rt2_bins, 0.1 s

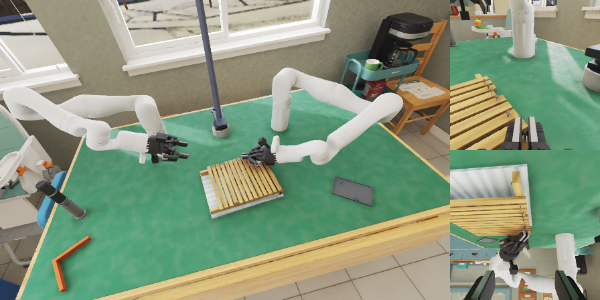R 277 -199 190, 1 87 -50, -100 1 0, 62. L 287 71 74, -48 -82 -31, -86 51 0, 6. Camera 908 -95 795, -69 8 -72, 21 97 -10

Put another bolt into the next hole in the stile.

0 128 128 128 128 128 128 69 128 128 127 128 128 128 254
